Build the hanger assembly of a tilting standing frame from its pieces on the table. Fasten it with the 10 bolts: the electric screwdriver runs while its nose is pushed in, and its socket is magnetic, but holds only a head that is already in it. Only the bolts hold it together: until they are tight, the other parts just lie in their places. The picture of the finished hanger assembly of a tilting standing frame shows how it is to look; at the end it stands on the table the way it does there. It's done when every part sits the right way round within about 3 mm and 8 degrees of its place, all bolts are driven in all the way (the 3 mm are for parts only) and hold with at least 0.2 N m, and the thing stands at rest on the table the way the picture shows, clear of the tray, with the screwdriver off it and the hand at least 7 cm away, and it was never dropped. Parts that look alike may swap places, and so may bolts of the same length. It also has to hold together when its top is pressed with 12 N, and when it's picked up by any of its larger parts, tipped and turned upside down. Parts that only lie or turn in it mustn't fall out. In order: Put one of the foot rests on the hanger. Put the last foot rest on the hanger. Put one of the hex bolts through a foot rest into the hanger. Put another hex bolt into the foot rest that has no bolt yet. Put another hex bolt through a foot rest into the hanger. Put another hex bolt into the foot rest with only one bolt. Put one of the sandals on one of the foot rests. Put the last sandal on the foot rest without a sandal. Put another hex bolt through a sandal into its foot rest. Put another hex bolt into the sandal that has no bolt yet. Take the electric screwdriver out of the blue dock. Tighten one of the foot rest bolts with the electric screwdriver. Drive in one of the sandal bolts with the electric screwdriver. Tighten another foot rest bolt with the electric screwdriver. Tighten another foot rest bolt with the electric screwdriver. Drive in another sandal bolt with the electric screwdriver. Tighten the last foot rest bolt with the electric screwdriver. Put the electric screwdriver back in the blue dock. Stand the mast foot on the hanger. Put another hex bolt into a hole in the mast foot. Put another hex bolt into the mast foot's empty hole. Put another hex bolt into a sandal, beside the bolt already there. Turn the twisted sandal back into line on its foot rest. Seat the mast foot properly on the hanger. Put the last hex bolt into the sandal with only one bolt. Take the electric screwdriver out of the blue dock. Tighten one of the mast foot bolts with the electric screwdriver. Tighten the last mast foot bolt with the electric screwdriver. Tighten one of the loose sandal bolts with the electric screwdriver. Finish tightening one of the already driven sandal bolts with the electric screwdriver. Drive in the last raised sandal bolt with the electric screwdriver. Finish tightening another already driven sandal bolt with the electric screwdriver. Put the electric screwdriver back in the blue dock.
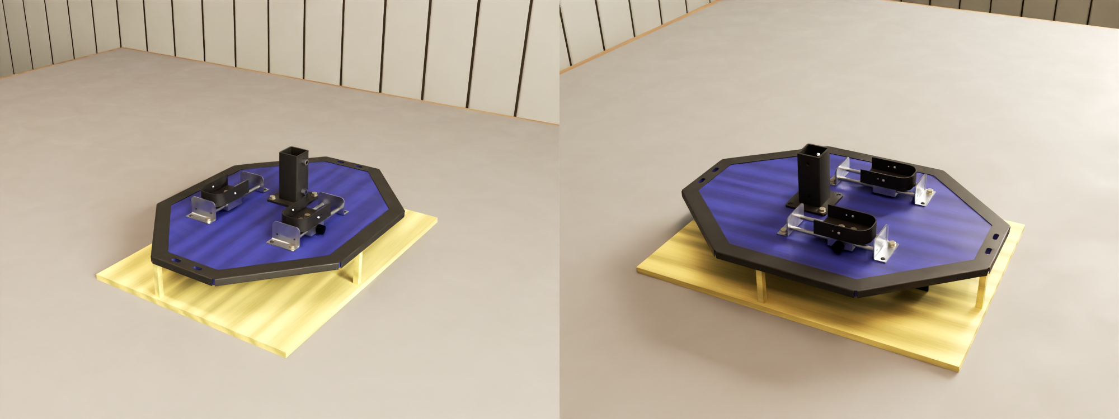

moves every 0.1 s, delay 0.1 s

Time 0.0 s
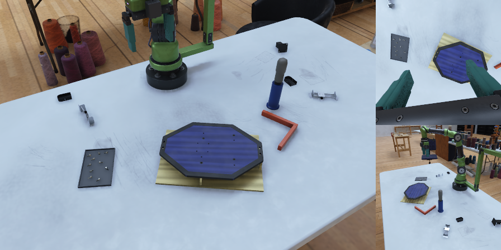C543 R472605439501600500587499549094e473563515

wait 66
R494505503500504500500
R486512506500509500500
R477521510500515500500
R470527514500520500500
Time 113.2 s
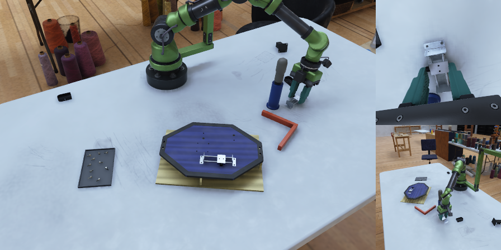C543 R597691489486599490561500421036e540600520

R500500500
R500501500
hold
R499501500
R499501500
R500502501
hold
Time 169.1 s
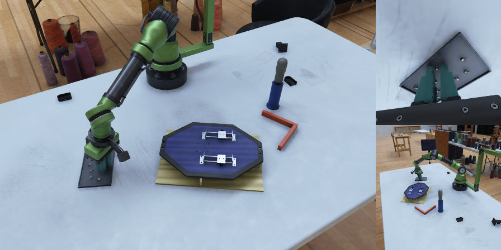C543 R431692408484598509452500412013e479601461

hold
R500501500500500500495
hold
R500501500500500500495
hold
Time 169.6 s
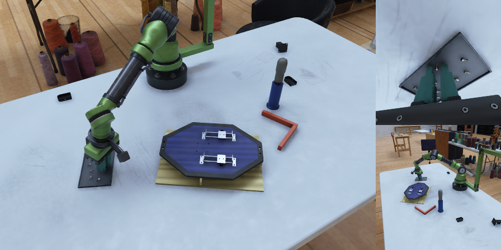C543 R431692408483598509452500412012e479601461

R500501500500500500497
hold
hold
hold
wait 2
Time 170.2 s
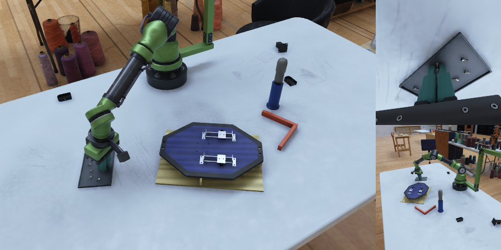C543 R431692408484598509452500412006e479601461

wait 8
R501496500
R503487501500498500500
R512480503500492499500
R526480507499483498500
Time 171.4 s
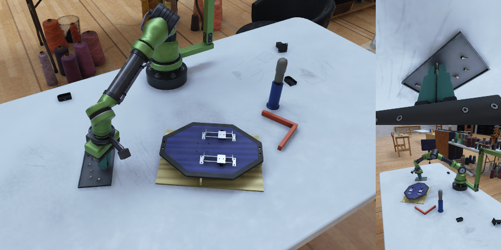C543 R432688408483598508455500411006e479599462

R537483511499477498500
R541487513500474498500
R543489514500472497500
R544489514500472497500
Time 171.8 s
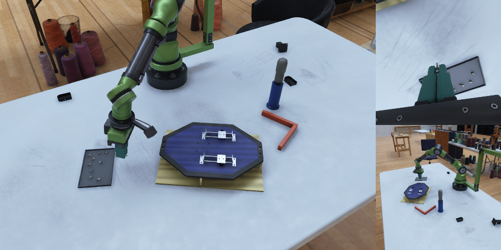C543 R448682413485599502488500401006e485588472

R544489514501472497500
R544489515501472497500
R543489515501473497500
R543490514501474498500
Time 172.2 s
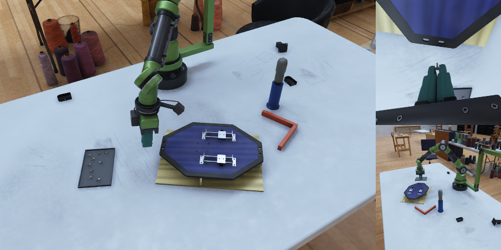C543 R467677419490599496530500404006e488578483

R535495511501478498500
R523503507501486498500
R512507503501493499500
R505505501
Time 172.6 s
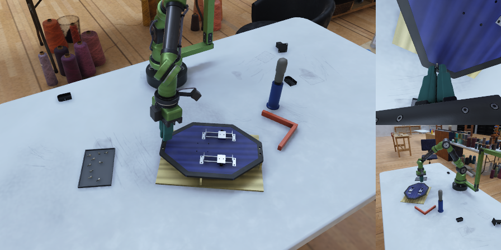C543 R480676424493600495555499416006e489574490

hold
hold
hold
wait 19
R500504501500502500500
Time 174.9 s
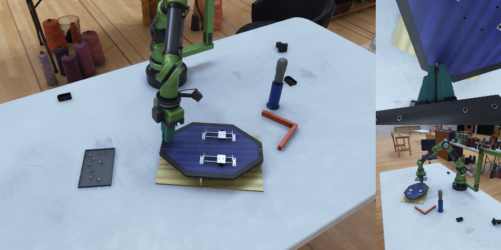C543 R480677424493600495555500417006e489574490

R500508501500505500500
R500509501
R499508501500502500500
R499506500
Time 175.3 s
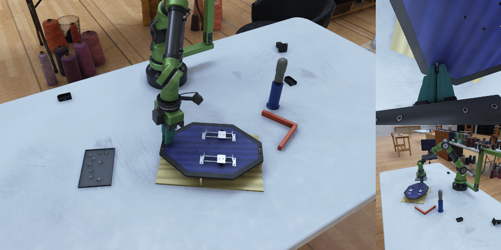C543 R480680424493600496551500414006e490575488

R500503500500501500514
R501500500500500500500
hold
hold
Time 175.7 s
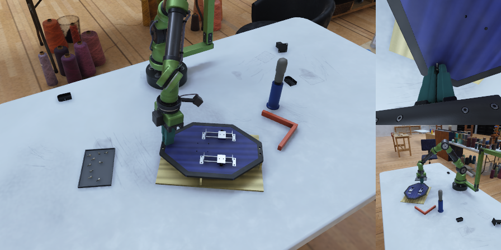C543 R480681424493600496551500414006e490576488

hold
hold
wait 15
R500499500502500497500
R501497500506501490500
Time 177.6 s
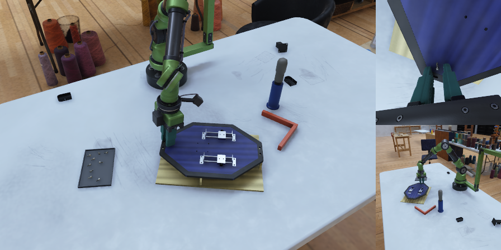C543 R480681424494600496551500414020e490575488

R502496501510502484500
R502496501512503479500
R503495501513504475500
R503494501514504473500
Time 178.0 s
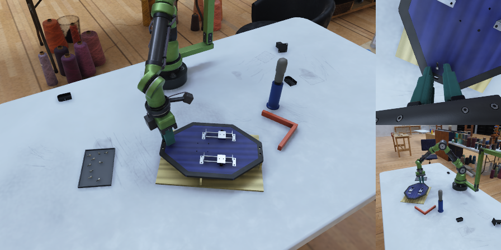C543 R481679424519598511548500412020e483578482

R503495501514503471500
R503497500515504470500
R502497500515504470500
R501497501514504470500
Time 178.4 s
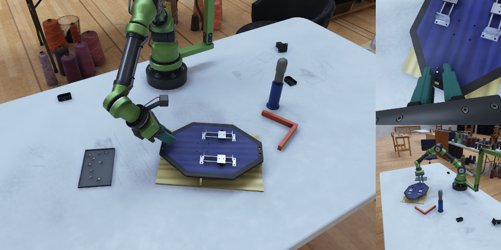C543 R482677424558576528543500410020e469587471

R501498501513504471500
R501499501512503473500
R502500501510503476500
R501501501508503479500
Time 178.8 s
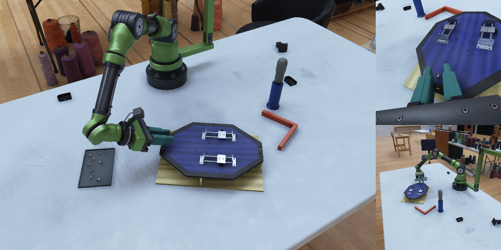C543 R482676424584541535539500408020e454602463

R501501500506502486500
R500500500503501494500
hold
R500500500
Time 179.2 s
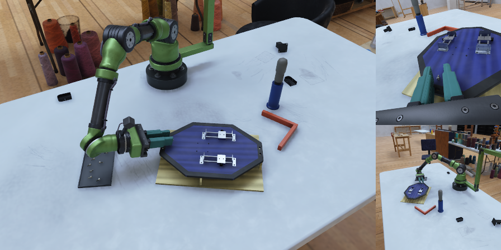C543 R482676425591523535536500407020e447612461

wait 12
R500501501
R501502502
R502502502500499499500
R502502501
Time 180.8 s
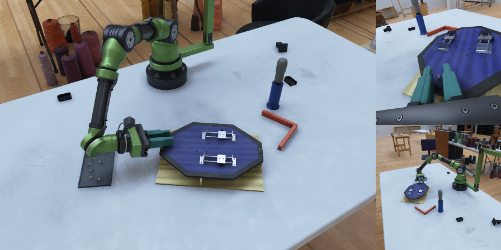C543 R483677425591523535536500407020e447612461

R501502501
hold
hold
R500500500500500501480
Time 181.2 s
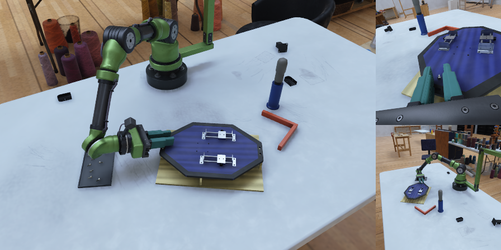C543 R483677425590523536537500407020e447612461

hold
R500500500500500500500
hold
hold
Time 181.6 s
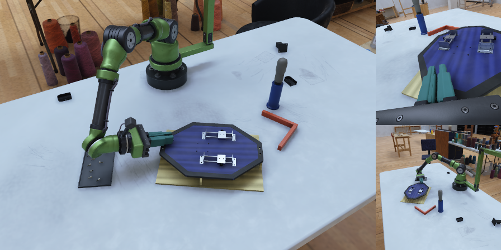C543 R483677425590523536537500407006e447612461

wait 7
R500498500
R501492501499496502500
R502488503498491504500
R504491505496484507500
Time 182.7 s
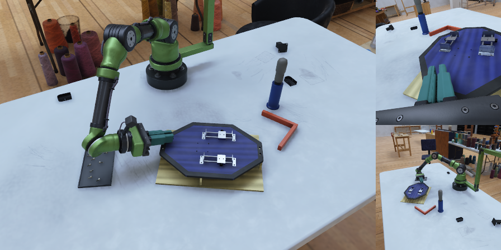C543 R483675426588525539541500409006e448611461

R505496506494478510500
R505500506492474511500
R504501506491473510500
R504501505490473509500
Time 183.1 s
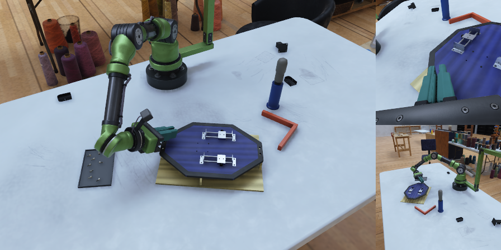C543 R485674428567542562568500427006e453610460

R504500504489473509500
R504500503488473508500
R504500502488474506500
R503500502487474505500
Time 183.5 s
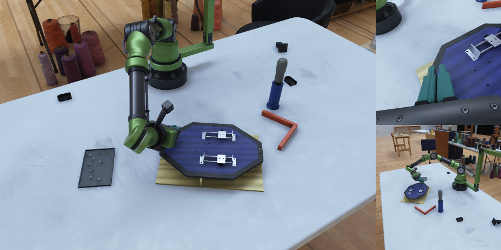C543 R487674430533559573591500459006e463608458

R503501501487473504500
R504500500486473502500
R505500499486473500500
R505499499486474499500
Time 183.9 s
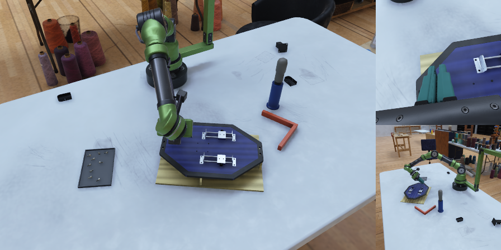C543 R489674430502575566600499498006e471601461

R506499499487474498500
R507498498487474497500
R507498498487473496500
R507498498487473494500
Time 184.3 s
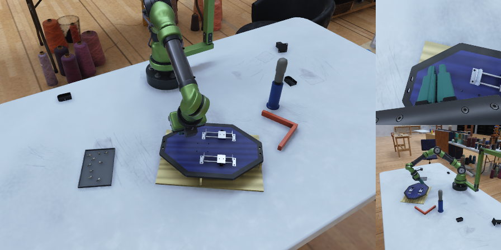C543 R491673430482587547593500537006e476592467

R508498499488474493500e494479519
R510498499489474491500
R511498498490474490500
R511498498491474490500
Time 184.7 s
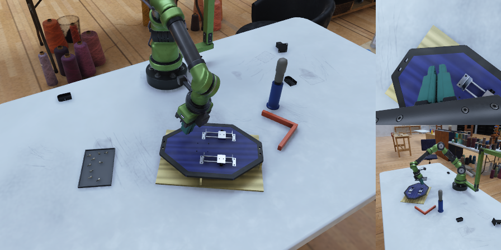C543 R495673429479595522571500570006e474583476

R511497499492473489500
R511497499493473488500
R511498499494474487500
R512499500496475487500
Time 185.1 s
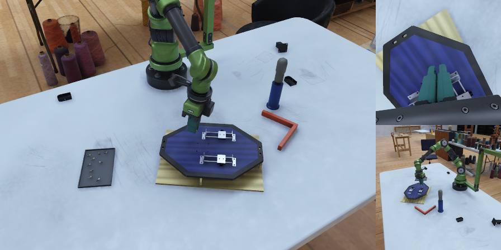C543 R500672429490599504538500592006e470577483

R511502501497477488500
R507510501498484492500
R504516501500492496500
R502511500500497498500
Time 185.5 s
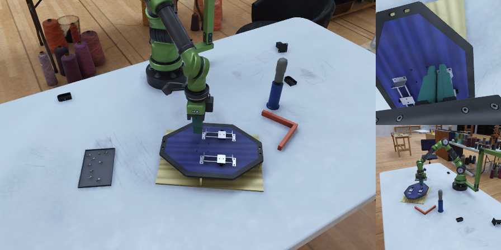C543 R504675429504600500510500599006e465576485

R500504500
hold
hold
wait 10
R502503500
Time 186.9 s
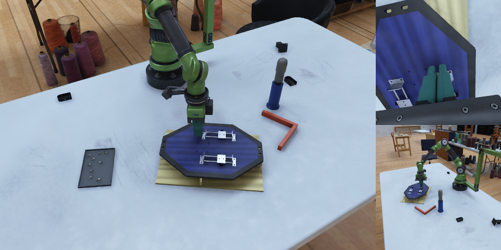C543 R504676429505600500509500600006e464577483

R504506500
R503506500
R501504500
R500503500
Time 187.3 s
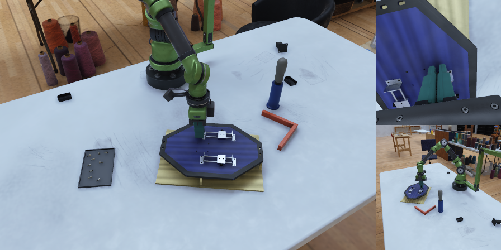C543 R505678429505600500509500600006e465578482

R500503500
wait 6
R500502499
hold
R500502499
R500502498
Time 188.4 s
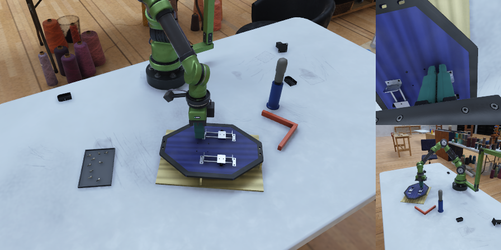C543 R505679429505600500509500600006e465578482

hold
R499502498
Re497503497
hold
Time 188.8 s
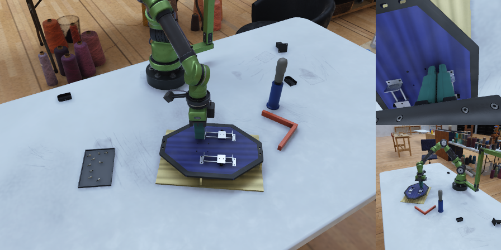C543 R505679428505600500509500600006e465578481

hold
R500503500
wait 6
R499502499
hold
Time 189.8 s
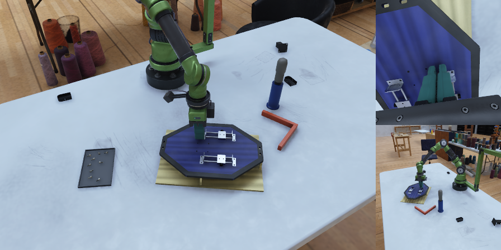C543 R505679428505600500509500600006e464579481

R499502500
hold
R500502502
hold
R500502503
